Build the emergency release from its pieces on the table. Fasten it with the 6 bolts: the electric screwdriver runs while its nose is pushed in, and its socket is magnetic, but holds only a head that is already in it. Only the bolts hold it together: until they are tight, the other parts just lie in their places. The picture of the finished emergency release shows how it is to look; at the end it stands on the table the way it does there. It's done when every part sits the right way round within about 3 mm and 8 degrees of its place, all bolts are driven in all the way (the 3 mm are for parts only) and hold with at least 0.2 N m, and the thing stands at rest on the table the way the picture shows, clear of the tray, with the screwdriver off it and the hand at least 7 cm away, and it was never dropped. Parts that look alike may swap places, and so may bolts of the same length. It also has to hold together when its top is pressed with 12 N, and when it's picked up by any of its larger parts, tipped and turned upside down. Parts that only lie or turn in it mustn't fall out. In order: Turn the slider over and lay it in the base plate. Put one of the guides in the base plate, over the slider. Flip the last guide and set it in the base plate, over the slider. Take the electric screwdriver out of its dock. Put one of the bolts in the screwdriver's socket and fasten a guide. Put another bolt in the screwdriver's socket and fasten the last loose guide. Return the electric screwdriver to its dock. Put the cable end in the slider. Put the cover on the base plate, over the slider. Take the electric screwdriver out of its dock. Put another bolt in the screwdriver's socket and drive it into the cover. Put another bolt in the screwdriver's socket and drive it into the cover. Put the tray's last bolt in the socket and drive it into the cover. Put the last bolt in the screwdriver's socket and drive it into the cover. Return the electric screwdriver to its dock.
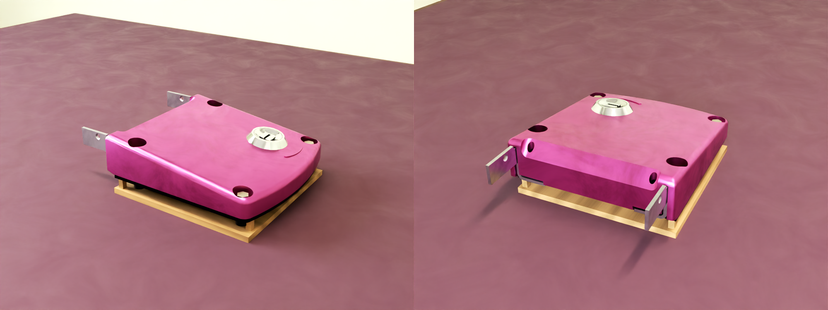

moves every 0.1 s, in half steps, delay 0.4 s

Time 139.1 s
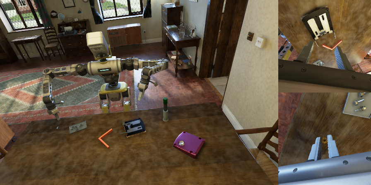C535 R298725500500600500573500432016e279645565 L483680487467591474475465410055e538647561

R600492490500484500500
R598494490500484500500
R602498490500484498500
R604498489500484498500
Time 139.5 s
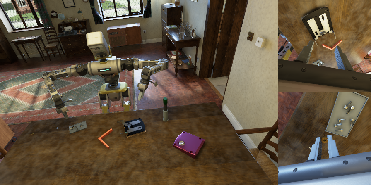C535 R323722498500600500581500442016e281651552 L483680487467591474475465410055e538647561

R602498486500484500500e551528417
R600498486500484500500
R598500484500484498500
R600504486500484498500
